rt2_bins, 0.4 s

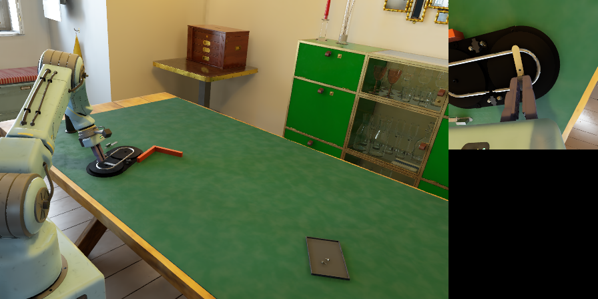R 478 436 40, 17 -38 -91, -90 -44 1, 6. Base. Camera -91 -642 640, 69 59 -42, 68 -73 8

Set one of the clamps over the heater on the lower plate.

0 128 128 125 128 128 130 241 128 128 128
